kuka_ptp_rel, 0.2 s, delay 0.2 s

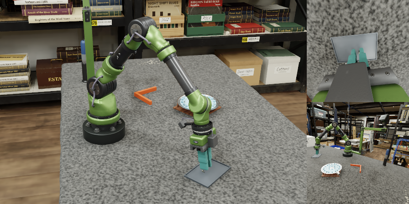R joints 46 33 -1 105 -9 38 -9, 313 -334 796, 11 -13 -99, -74 -67 0, 12. Camera -90 -1337 1534, 19 88 -43, 98 -21 1

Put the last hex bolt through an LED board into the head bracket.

PTP_REL {A1 -1.85, A2 0.57, A3 -2.06, A4 0.08, A5 0.72, A6 -0.51, A7 5.09}
